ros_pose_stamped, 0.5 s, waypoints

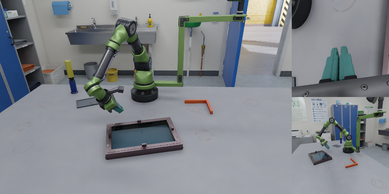R 277 -85 65, -55 32 -77, 79 49 -36, 6. Camera 1145 189 581, -88 -14 -45, -14 99 -4
pose: {position: {x: 0.2770, y: -0.0846, z: 0.0655}, orientation: {x: -0.505, y: -0.795, z: 0.015, w: 0.335}}
gripper: {position: 0.0060}

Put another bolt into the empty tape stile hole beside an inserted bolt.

pose: {position: {x: 0.2948, y: 0.0339, z: 0.0783}, orientation: {x: -0.287, y: -0.825, z: -0.054, w: 0.483}}
gripper: {position: 0.0000}
